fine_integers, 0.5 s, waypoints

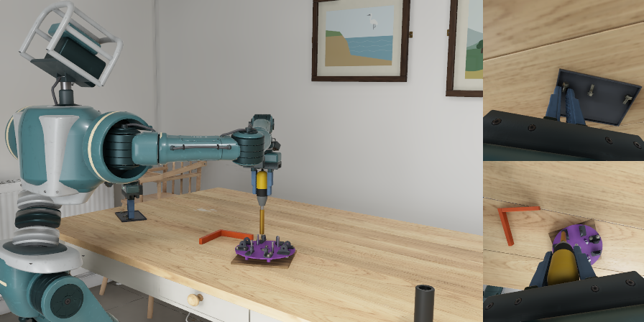R 549 -248 191, 1 0 -100, 41 -91 0, 36. L 489 361 23, 0 0 -100, 43 90 -1, 10. Base. Camera -783 -1405 543, 72 68 -14, 68 -73 0
54923,-24820,19114,-30694,-6530,-94,3593,48912,36132,2280,-6906,-30625,73,973,0,0,0

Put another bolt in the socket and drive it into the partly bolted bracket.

54901,-24729,19076,-30689,-6526,-96,0,49022,36514,1361,-6922,-30620,107,986,-5,-6,0
